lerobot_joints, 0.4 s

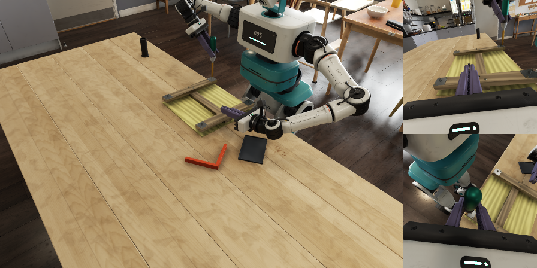R joints 111 78 -93 128 -41 83 116, 256 -178 179, -27 57 -77, 90 44 1, 32. L joints 68 67 -90 100 -11 50 -106, 439 124 87, 7 -98 -19, -100 -7 -1, 2. Torso joints 226. Base. Camera 1138 889 839, -46 -61 -65, -80 60 -1
{"right_j1.pos": 110.8, "right_j2.pos": 78.4, "right_j3.pos": -93.3, "right_j4.pos": 128.1, "right_j5.pos": -40.9, "right_j6.pos": 83.1, "right_j7.pos": 116.0, "right_grip.pos": 25, "left_j1.pos": 67.6, "left_j2.pos": 67.5, "left_j3.pos": -90.3, "left_j4.pos": 99.6, "left_j5.pos": -10.6, "left_j6.pos": 50.3, "left_j7.pos": -106.0, "left_grip.pos": 1, "t1.pos": 225.6, "forward.pos": 0.0, "left.pos": 0.0, "turn_left.pos": 0.0}

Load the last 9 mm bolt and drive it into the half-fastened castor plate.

{"right_j1.pos": 110.4, "right_j2.pos": 78.4, "right_j3.pos": -93.7, "right_j4.pos": 128.3, "right_j5.pos": -41.7, "right_j6.pos": 82.9, "right_j7.pos": 115.9, "right_grip.pos": 0, "left_j1.pos": 67.7, "left_j2.pos": 67.4, "left_j3.pos": -90.3, "left_j4.pos": 99.7, "left_j5.pos": -10.7, "left_j6.pos": 50.2, "left_j7.pos": -106.0, "left_grip.pos": 0, "t1.pos": 225.4, "forward.pos": 0.1, "left.pos": 0.0, "turn_left.pos": 0.0}
